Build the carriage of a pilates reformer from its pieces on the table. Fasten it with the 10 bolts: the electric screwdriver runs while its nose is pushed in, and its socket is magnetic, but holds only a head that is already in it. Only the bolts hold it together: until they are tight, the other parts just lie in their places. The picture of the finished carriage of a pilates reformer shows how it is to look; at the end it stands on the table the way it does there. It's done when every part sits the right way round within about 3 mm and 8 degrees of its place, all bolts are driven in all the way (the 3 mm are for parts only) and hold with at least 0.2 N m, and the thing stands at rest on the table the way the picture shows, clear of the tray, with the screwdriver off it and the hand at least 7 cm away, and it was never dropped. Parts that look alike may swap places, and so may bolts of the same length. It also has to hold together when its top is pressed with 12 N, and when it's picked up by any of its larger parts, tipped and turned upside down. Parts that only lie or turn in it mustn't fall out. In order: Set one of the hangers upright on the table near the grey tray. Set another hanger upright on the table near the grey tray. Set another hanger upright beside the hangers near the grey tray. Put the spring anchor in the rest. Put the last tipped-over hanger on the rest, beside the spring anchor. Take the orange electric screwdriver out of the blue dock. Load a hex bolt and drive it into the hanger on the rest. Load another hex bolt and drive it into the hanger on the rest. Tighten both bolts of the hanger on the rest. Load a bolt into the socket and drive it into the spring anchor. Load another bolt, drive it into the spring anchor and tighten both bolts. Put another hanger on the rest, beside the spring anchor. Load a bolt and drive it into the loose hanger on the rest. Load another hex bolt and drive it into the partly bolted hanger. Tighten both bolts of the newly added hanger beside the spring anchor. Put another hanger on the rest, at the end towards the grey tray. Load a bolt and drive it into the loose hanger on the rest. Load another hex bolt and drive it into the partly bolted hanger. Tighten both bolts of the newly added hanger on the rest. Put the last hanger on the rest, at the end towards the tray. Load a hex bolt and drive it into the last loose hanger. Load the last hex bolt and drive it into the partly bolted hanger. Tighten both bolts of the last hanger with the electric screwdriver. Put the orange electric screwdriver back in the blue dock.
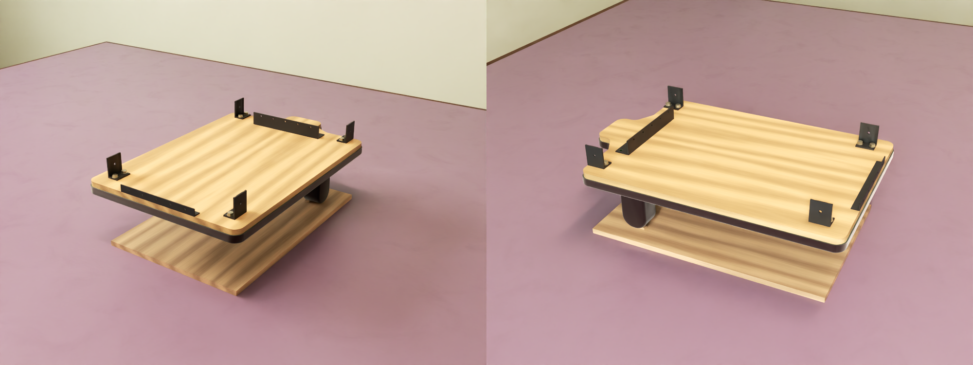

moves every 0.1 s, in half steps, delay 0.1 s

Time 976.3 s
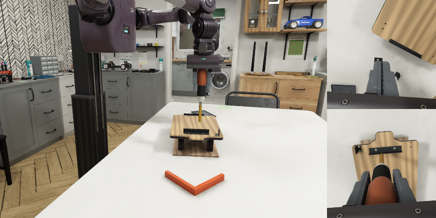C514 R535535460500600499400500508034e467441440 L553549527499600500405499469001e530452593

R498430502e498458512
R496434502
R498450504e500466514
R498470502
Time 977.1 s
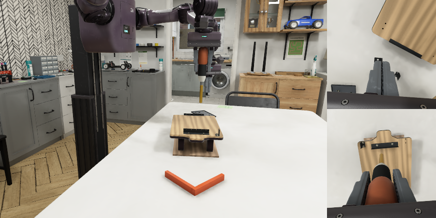C514 R535519460500600499400500508034e464432442 L552549527499600500405500469001e530452593

hold
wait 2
B499498495
B497493482
B494487465
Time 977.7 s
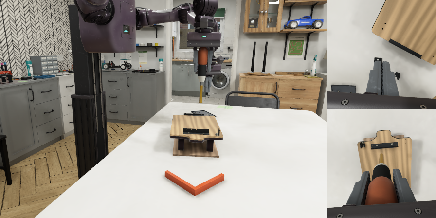C514 R534519460500600499400500509034e464432441 L552549527499600500405499470001e530452592

B491482451
B488478440
B487476433
B487476432
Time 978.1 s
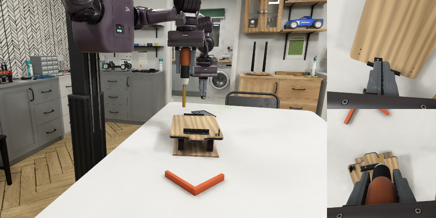C514 R509519436500600499403500525034e432432428 L538549499499600500401499486001e527452564

B487477435
B488479441
B491482452
B494487465
